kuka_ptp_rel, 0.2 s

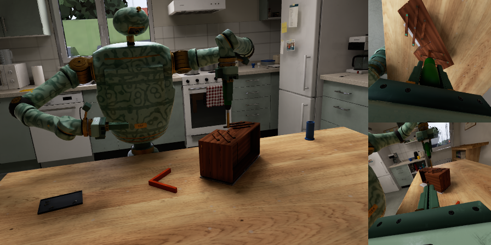R joints 60 54 -74 107 -34 45 -110, 432 -63 245, -1 100 -8, 100 1 0, 2. L joints 117 67 -97 108 -120 120 -89, 444 346 316, 0 -1 -100, 100 0 0, 35. Torso joints 319. Base. Camera 1479 -29 538, -94 18 -28, 20 98 -7

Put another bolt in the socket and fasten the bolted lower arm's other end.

R: PTP_REL {A1 -0.18, A2 -0.16, A3 0.13, A4 -0.35, A5 0.19, A6 0.30, A7 -0.25}
R: GRIP(0.1)
L: PTP_REL {A1 1.04, A2 -3.28, A3 1.44, A4 0.24, A5 0.95, A6 1.99, A7 2.67}
L: GRIP(24.6)
